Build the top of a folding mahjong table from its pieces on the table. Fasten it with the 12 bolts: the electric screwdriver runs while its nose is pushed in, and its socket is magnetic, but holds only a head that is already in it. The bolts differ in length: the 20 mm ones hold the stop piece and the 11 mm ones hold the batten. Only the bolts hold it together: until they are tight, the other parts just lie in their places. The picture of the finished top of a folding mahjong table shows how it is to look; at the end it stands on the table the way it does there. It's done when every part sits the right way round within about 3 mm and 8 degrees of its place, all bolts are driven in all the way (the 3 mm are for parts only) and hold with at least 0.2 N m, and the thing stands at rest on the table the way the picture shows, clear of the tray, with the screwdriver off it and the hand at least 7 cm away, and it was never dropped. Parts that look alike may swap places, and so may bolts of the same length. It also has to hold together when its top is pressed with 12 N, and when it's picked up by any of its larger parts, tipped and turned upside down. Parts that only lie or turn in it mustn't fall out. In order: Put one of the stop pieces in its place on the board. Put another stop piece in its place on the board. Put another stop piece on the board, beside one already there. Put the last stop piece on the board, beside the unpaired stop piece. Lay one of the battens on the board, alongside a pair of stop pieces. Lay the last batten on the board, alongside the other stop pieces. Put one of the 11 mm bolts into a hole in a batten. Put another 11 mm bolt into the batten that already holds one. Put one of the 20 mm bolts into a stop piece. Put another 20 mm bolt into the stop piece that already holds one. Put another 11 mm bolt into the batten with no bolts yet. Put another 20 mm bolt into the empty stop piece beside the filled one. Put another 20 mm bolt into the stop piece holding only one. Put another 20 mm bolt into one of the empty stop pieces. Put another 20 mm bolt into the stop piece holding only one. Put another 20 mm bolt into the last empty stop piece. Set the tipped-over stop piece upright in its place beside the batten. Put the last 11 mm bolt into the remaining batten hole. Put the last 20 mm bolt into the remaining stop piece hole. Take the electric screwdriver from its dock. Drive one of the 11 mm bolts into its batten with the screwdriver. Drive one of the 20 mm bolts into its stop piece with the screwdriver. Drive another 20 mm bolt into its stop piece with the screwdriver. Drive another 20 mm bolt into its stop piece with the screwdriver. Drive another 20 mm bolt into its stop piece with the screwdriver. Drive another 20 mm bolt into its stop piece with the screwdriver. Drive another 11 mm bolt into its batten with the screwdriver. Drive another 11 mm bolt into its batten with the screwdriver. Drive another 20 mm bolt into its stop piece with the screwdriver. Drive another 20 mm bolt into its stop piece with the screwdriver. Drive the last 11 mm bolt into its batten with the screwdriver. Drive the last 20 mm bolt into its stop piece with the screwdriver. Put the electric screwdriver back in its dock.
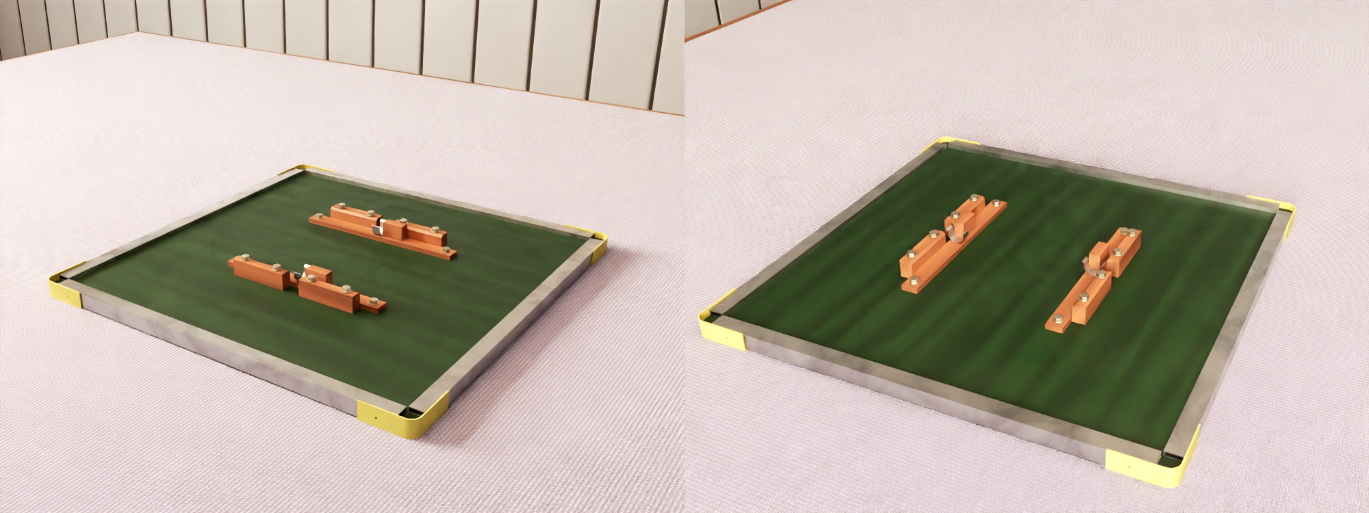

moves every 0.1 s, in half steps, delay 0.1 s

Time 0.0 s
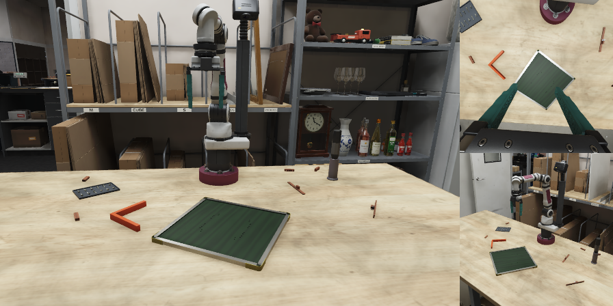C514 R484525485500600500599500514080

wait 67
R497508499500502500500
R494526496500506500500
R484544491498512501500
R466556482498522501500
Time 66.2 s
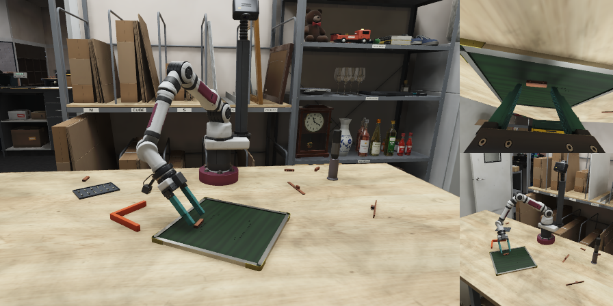C514 R479605460561577480530501595062

R500510500500500500494
hold
hold
R500500500500500500494
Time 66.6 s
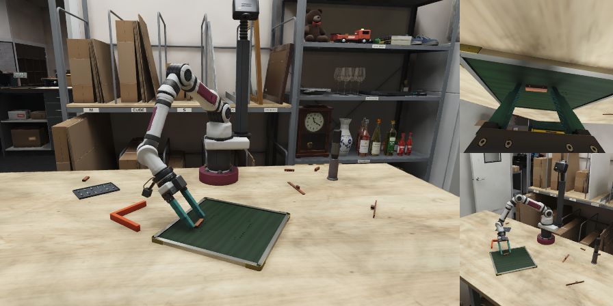C514 R479607460561577480531501595059

R500500500500500500494
R500500500500500500494
R500500500500500500494
R500500500500500500494
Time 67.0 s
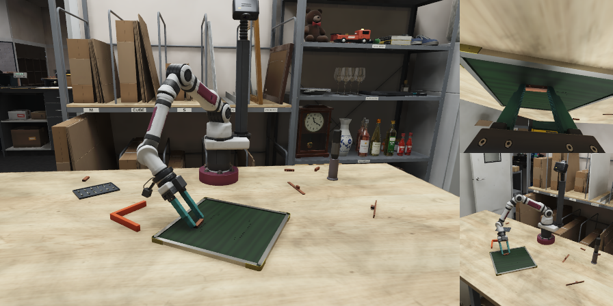C514 R479607460561577480531501595047

hold
hold
R500500500500500500494
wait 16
R500498500
R501484502502500506500
R503466503504500513500
R506462506511500528500
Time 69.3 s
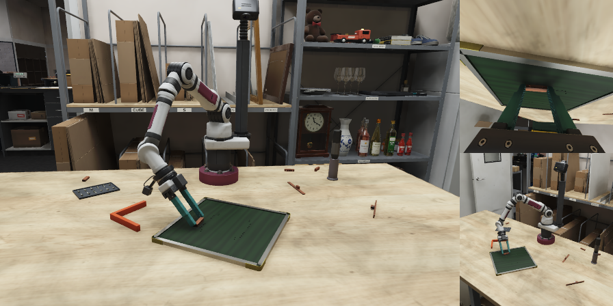C514 R479605460558579480531501595045

R512468511516500541500
R513476514519502551500
R515482514520502552500
R515486514520502552500
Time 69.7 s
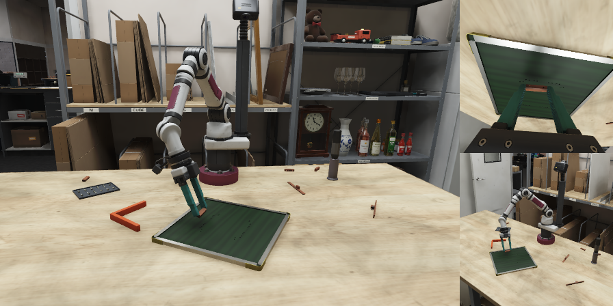C514 R482599463533594490532499595045

R516490516520502552500
R516494516520502552500
R516498516520504552500
R514502516520504552500
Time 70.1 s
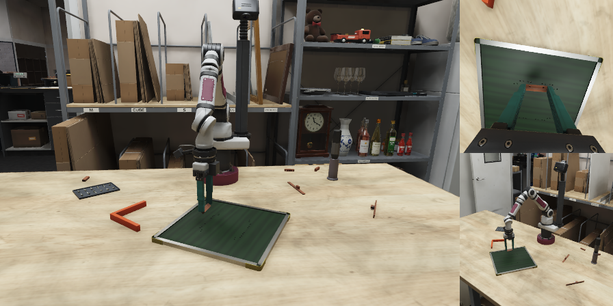C514 R485597466496600503534498594045

R512504517518502553500
R511506515519502555500
R511508515519502555500
R511512515518504553500
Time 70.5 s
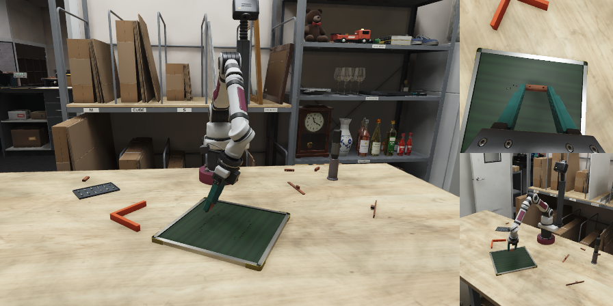C514 R488598469460590517537499593045

R510516516519502551500
R508522512517502543500
R505526509512502534500
R502520506507500521500
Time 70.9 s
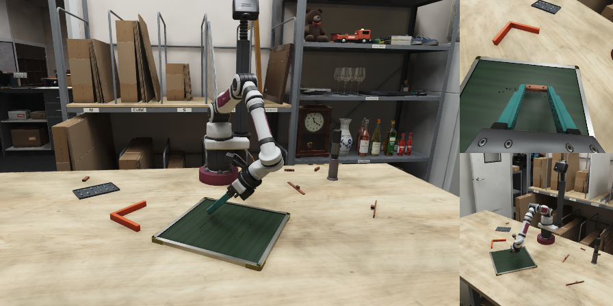C514 R490601472433569528539500592045

R501508502
R500500500500500500500
hold
hold
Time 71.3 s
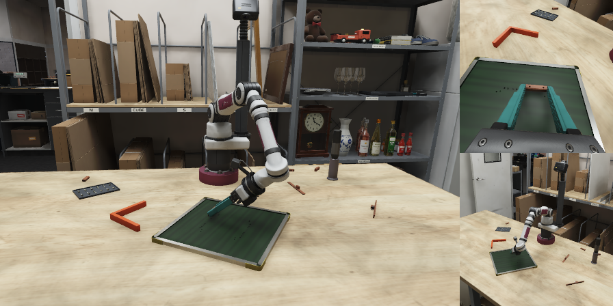C514 R490603472429564529539500592045

hold
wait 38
R498504501
R496508499503500501500
R496510499
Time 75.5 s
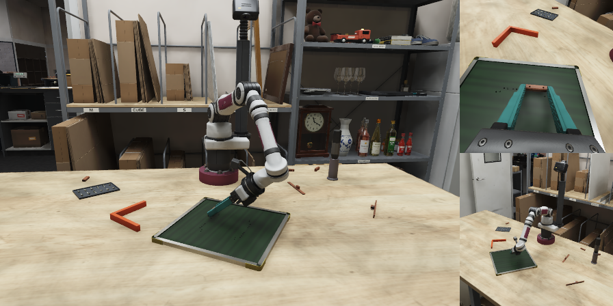C514 R490603472429564530539500592045

R497510499
R500510500
R500508500
R500506500
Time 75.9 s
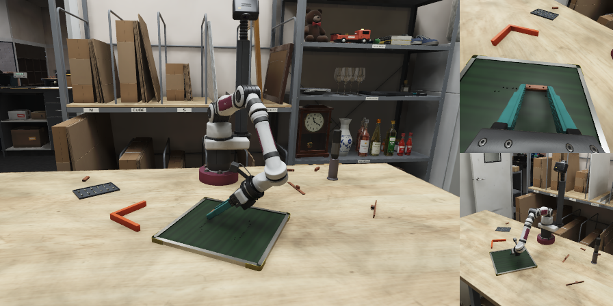C514 R490606472429564530539499592045

R500506500
R500506500
R500504500
hold
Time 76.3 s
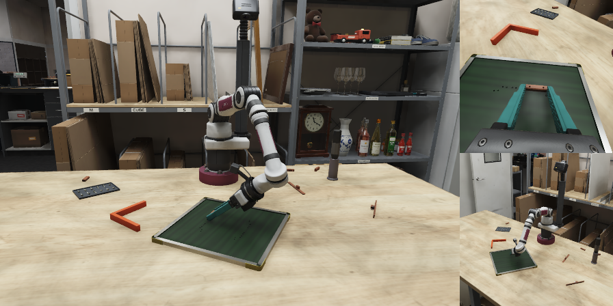C514 R490606472429563530539500592045

hold
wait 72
R500504500499500498514
R500504500499500498505
hold
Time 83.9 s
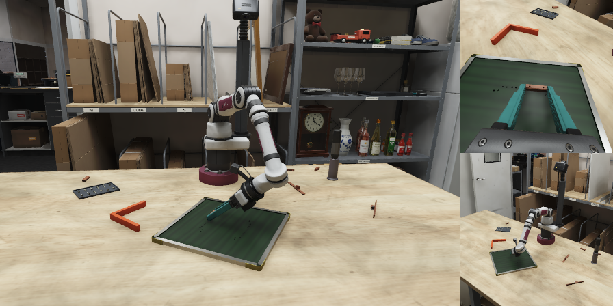C514 R490607472429564530539500592048

hold
hold
hold
R500488500498500501500
R503470501496502499500
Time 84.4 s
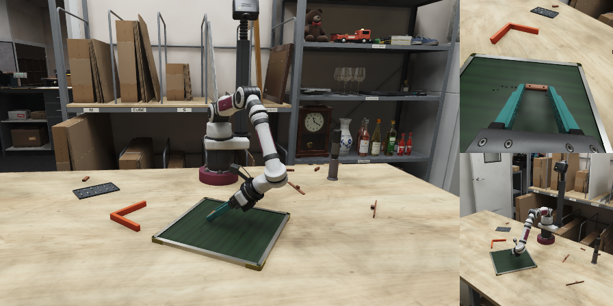C514 R490607472429564530539500592050

R523460507487504500500
R553462514477506499500
R578470524468506498500
R594476534465504497500
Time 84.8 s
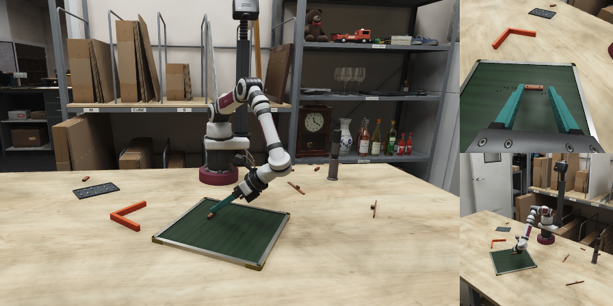C514 R495600473430567525541508591050

R601482542466504494500
R603486548468504492500
R599488551471504489505
R597490556473506488500
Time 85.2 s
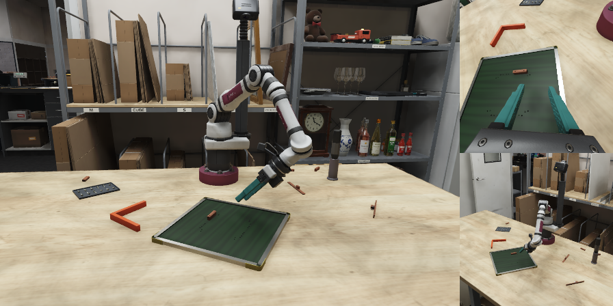C514 R515596481432573509543529585050

R595494563472506486500
R590496567473506484500
R586496572475508481500
R583496577477510480500
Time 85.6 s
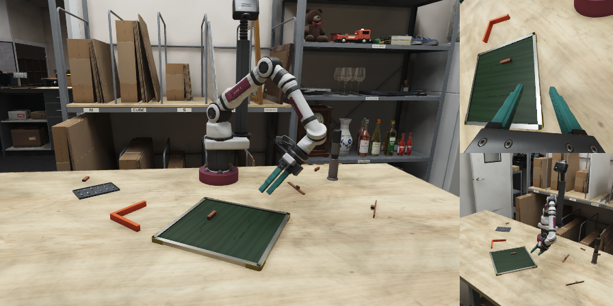C514 R534594493439579495549542577055

R579496583478510478504
R574498587482510477500
R569498591483512476506
R566500594485514475500
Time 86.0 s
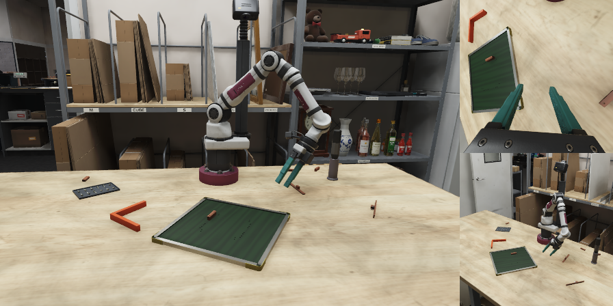C514 R550594510450585484559547566057

R560500598487516475500
R555500602489516474500
R548500606493518473500
R543500608495518472500
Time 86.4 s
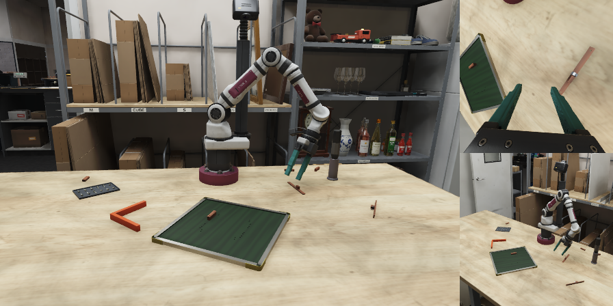C514 R563593529463590478573543554061

R537502610497520473500
R531504610500520475500
R525508612502522474500
R521508611502522476500
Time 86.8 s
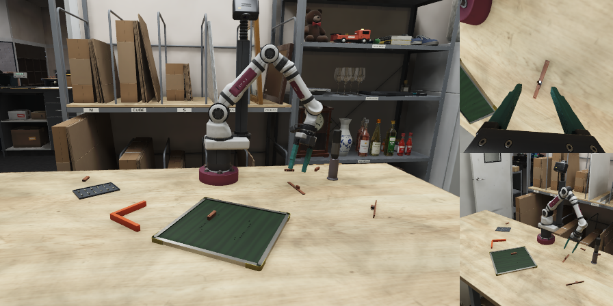C514 R570593551477595478586530542061

R515508613505524477500
R509510613508524478500
R502510611510524480500
R498510606511526484500
